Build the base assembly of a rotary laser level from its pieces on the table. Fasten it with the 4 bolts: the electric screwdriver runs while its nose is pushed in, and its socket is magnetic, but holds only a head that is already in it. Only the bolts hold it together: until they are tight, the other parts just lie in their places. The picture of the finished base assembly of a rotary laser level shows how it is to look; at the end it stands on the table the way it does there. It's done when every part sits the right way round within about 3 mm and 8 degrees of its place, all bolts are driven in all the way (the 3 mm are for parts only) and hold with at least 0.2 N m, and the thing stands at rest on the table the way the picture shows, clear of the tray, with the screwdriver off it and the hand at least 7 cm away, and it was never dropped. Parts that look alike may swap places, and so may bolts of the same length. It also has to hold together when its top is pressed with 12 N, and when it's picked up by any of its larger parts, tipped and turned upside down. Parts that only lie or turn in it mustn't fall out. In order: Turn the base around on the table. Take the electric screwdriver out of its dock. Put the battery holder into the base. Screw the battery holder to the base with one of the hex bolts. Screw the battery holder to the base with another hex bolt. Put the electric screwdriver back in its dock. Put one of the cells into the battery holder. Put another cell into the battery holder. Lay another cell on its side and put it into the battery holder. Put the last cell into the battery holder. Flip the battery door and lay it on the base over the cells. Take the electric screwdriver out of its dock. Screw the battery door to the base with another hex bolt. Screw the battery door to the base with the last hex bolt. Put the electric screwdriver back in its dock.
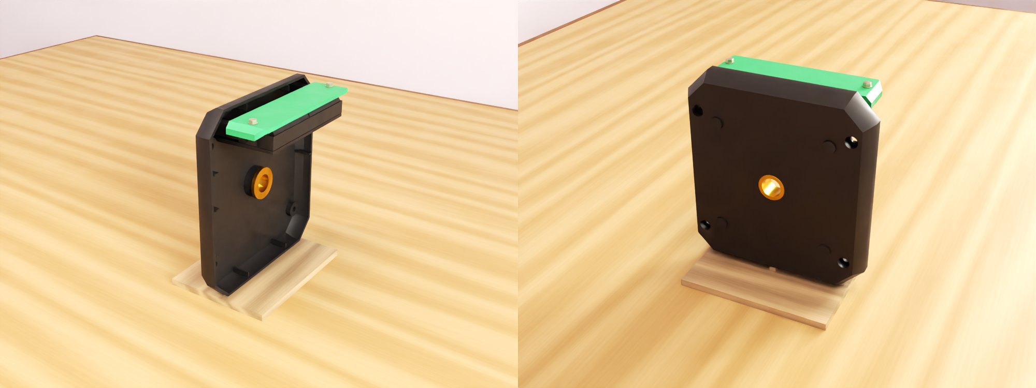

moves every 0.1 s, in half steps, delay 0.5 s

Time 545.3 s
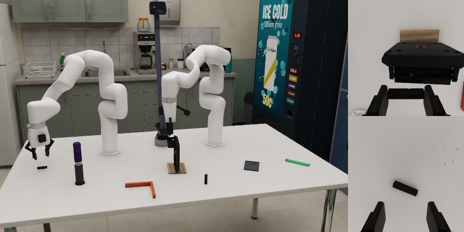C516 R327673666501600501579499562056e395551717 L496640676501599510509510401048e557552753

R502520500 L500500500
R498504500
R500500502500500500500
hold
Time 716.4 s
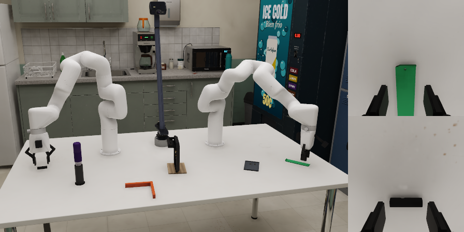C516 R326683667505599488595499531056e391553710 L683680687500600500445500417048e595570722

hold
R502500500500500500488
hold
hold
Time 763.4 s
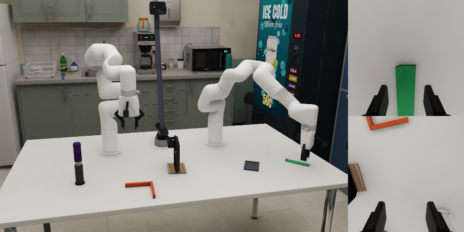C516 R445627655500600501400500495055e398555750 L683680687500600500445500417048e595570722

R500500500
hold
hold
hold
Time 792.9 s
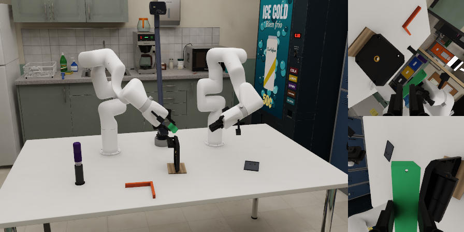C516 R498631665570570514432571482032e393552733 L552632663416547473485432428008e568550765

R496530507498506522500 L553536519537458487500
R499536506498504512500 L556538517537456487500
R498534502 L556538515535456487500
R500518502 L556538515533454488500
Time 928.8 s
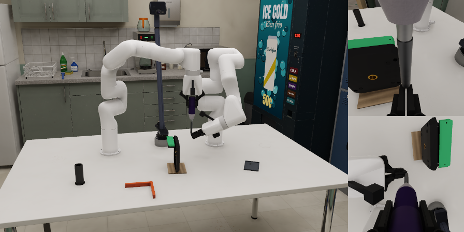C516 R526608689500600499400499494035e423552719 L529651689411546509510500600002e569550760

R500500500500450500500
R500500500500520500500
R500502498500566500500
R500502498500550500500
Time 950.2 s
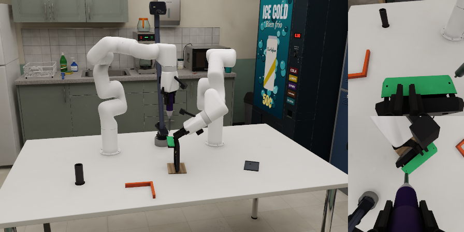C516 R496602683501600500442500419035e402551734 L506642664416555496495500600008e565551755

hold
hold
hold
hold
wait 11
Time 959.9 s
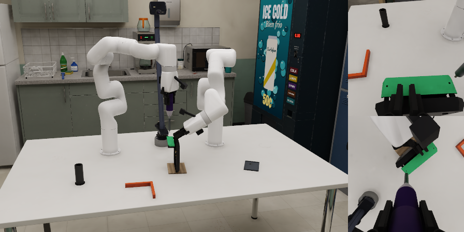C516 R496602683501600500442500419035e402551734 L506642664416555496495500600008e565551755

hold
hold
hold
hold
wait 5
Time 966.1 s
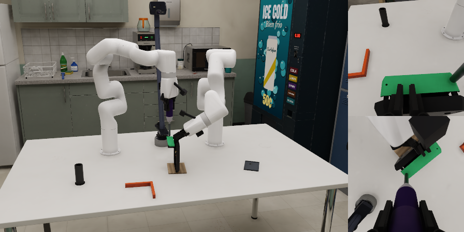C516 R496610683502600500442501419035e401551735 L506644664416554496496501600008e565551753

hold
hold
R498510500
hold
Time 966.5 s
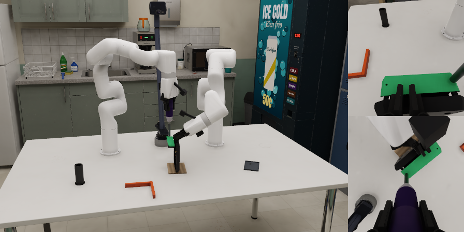C516 R496611683502600500442501419035e401551735 L506644664416554496496501600008e565551753

L500512502
R500510500
hold
L500510502
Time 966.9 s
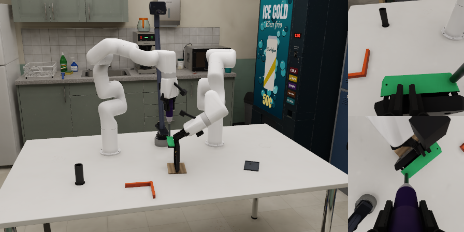C516 R496611683502600500442501419035e401551735 L506644664416554496496501600008e565551753

hold
hold
hold
L500512502
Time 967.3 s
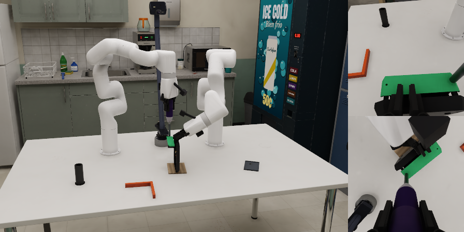C516 R496611683502600500442501419035e401551735 L506644664416554496496501600008e565551753

R500510502
hold
L500510502
R498510500
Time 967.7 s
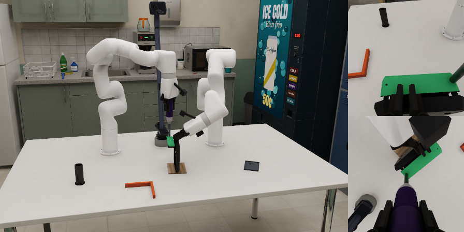C516 R496611683502600500442501419035e401551735 L506644664416554496496501600008e565551753

hold
hold
L500512502
R500510500
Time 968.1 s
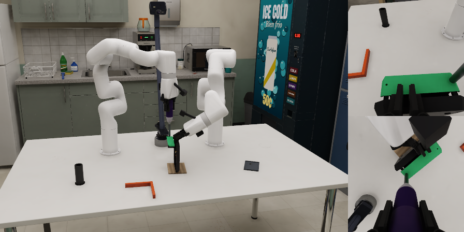C516 R496611683502600500442501419035e401551735 L506644664416554496496501600008e565551753

hold
L500510502
hold
hold
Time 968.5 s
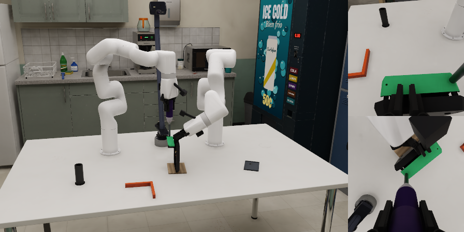C516 R496611683502600500442501419035e401551735 L506644664416554496496501600008e565551753

hold
R500510500 L500512502
hold
hold
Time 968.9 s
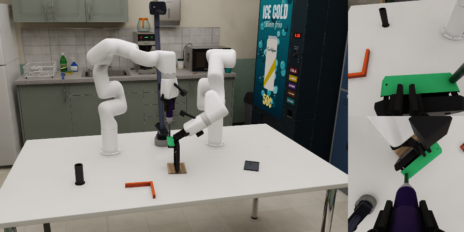C516 R496611683502600500442501419035e401551735 L506644664416554496496501600008e565551753

R498510502 L500510502
hold
hold
hold
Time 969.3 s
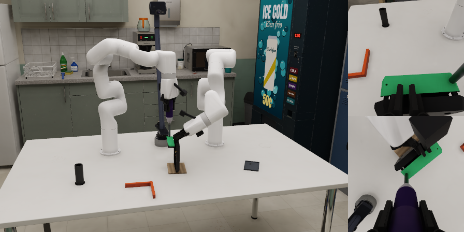C516 R496611683502600500442501419035e401551735 L506644664416554496496501600008e565551753

R500510500
R500510500500500500500
hold
Re507502518
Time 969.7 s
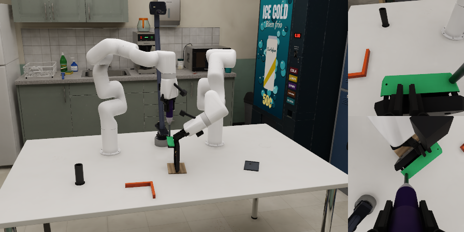C516 R496612683502600499443501418035e401551735 L506644664416554496496501600008e565551753

hold
hold
hold
L500512502
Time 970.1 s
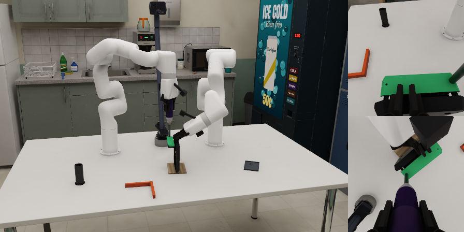C516 R496612683502600500442501419035e401551735 L506644664416554496496501600008e565551753

hold
L500510502
hold
L500512502
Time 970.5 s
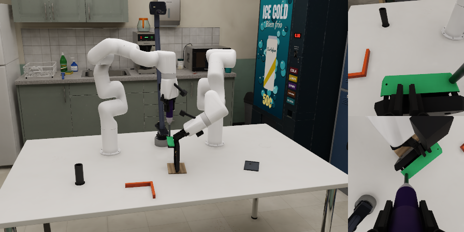C516 R496612683502600500442501419035e402551737 L506644664416554496496501600008e565551753

hold
L500510502
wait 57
R498504500
R498500502
R498496502
R500492500
R500486500
R500478500
R500474500 L500506502
R500478500 L500500502
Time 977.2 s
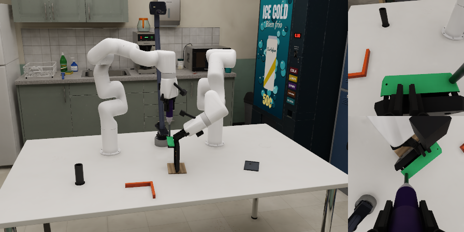C516 R496611683502600499442501419035e402551737 L506644664416554496496501600008e565551753

R500480500 L500492502
R506476501 L502482502
R519474506500496500500 L514468503501500496500
R538472512500492500500 L534466505502498490500
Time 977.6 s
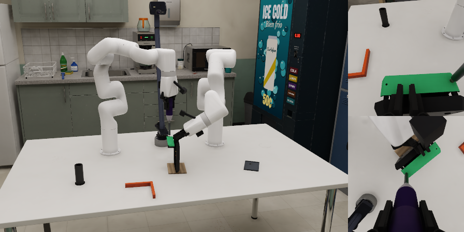C516 R496608683502600499442501419035e402551737 L506644664416554496495501600008e565551753

R560478516500490502500 L562488508504498480500
R570486518500490502500 L583520515506498473500
R567492520500490500500 L596534519506498471500e497500524
R558492518500490498500 L598536520506498471500
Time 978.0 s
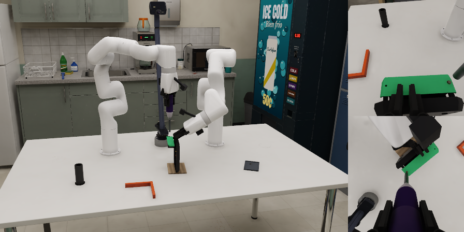C516 R497604683502600499442501418035e402551736 L506642664416555496496500600008e565551755

R546492515500492500500 L598538522506498469500
R534494511500494500500 L596536519506498469500
R522494504 L600536518506496469500
L596536519506496469500
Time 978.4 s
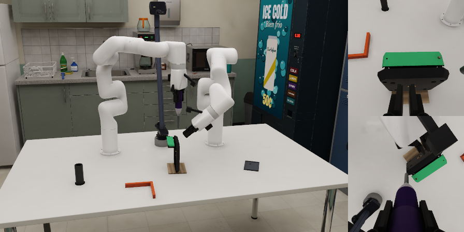C516 R510600687501600499448500414035e410550729 L521641667426567496493498600008e566550762

L596536519504496468500
L596536519504496468500
L596534519504496468500
L600534520505496466500
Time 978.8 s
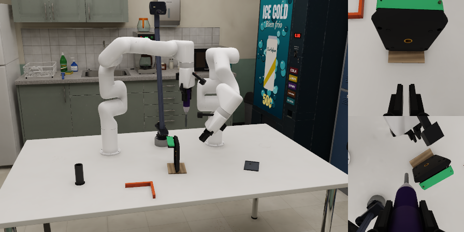C516 R519599689501600500453500412035e417551723 L543649671443582498490495599008e566550766

L600534520503496466500
L600536522502496468500
L600536522504496468500
L600534522502496468500
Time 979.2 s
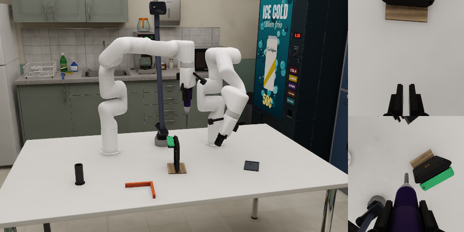C516 R519599689502600500453500412035e418551722 L566658676466594500485495599008e566550768

L599534524502494468500
L594534521502494470500
L574538515501496476500
L555544511502498482500
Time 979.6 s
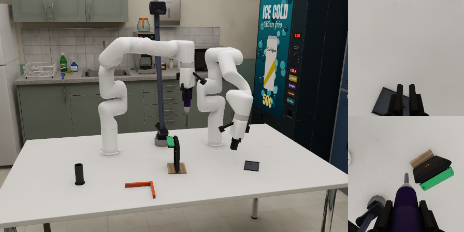C516 R519599689502600500453500412035e418551722 L585664680486599501481496598008e566550767

L529544506500500488500
L510540502
L502528500
hold
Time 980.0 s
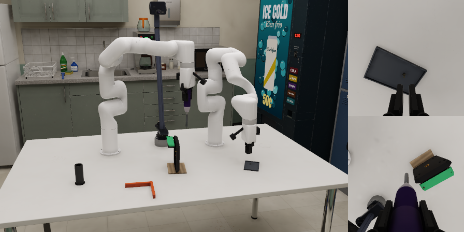C516 R519599689502600500453500412035e418551722 L606672684507600503477499597008e567550763

hold
hold
hold
hold
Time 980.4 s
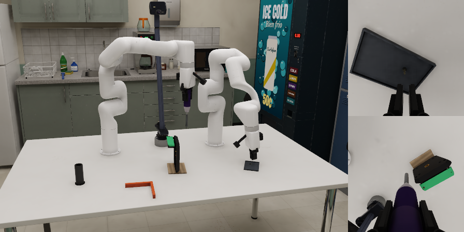C516 R519599689502600500453500412035e418551722 L611681686514599503476500597008e571551755

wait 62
L500502500
L498512498500498500500
L496524497500496500500
L496526499
L498520500
L500510500
L502506502
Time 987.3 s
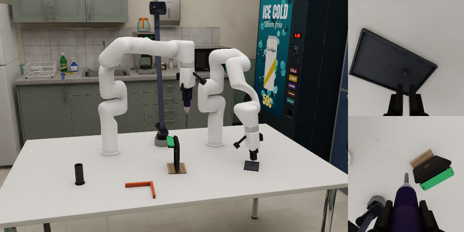C516 R519599689502600500453500412035e418551722 L612681685514599503476500597008e572551754

L502504500
hold
L498502500
hold
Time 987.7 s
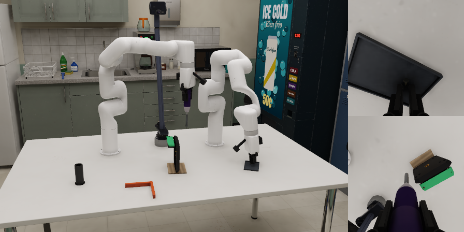C516 R519599689502600500453500412035e418551722 L611686685514599503475500597008e574552749

L500502500
L500504500500500500495
hold
hold
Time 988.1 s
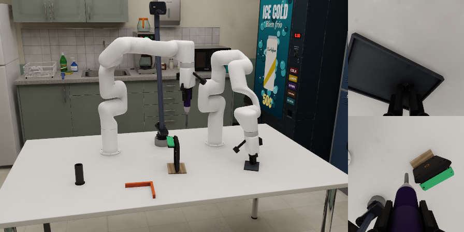C516 R519599689502600500453500412035e418551722 L611687685514599503474500597008e575552748

hold
hold
hold
hold
hold
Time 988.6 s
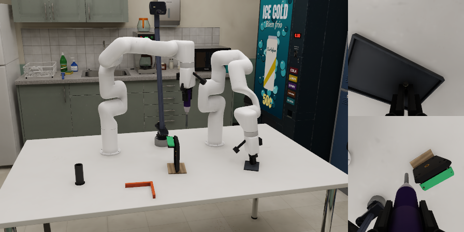C516 R519599689502600500453500412035e418551722 L611687685514599503475500597002e575552748

hold
hold
hold
hold
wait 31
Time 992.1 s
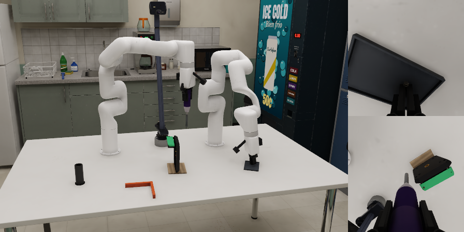C516 R519599689502600500453500412035e418551722 L611687685514599503475501597002e575552748

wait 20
R506498501 L500494500
R518496500500498500500 L498472502
R529498498 L487454502501502506500
R529504498 L461452502502504521500
R520512500 L436460503504506531500
R510516502 L420466502503508537500
R502514500 L412470503502510541500
L412472503501510543500
L415474505501510543500
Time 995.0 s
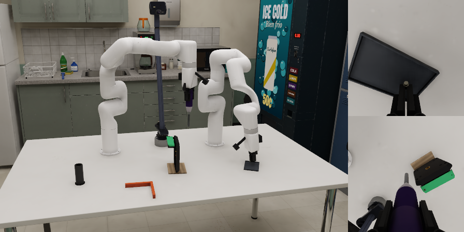C516 R523598689502600500454500411035e421552720 L610682685512599503475500597002e572551753

L412472503499510545500
L414472503500508543500
L418470504498508542500
L418468504497508544500
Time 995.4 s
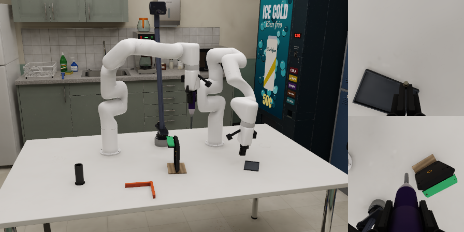C516 R526602689501600500454500411035e423552719 L594674686487599504482493598002e568550761

L419468506498508542500
L419468506498508542500
L420470504495506544500
L418470504495506544500
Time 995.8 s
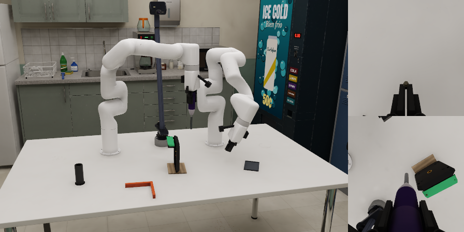C516 R525602689502600500454500411035e423552719 L575668687458591507492489599002e568550763

L418472504496504542500
L426476501494502538500
L434480503495504534500
L447480501496502528500
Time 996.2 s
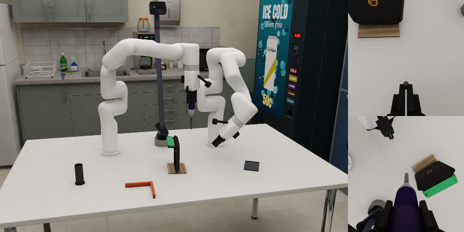C516 R525602689502600500454500411035e423552719 L557661688433574508501490600002e568550762

L457484501497502524500
L469488502498500518500
hold
L496498499500500502500
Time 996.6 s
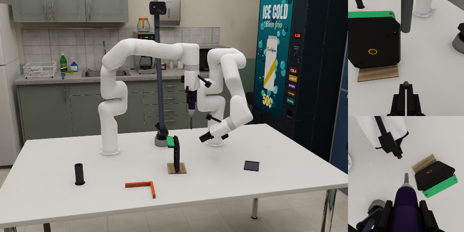C516 R525602689502600500454500411035e423552719 L539655689414551508507496600002e569550758

L500500500
hold
hold
hold
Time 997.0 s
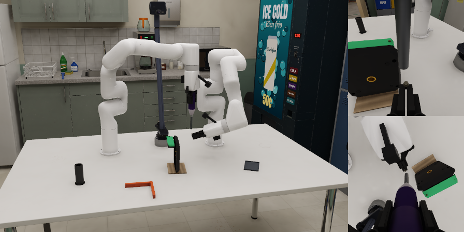C516 R525602689502600500454500411035e423552719 L529651689407536509509500600002e569551754

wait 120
R500500500
R502508502
R501516504
R502518502
R502516500
R500514500
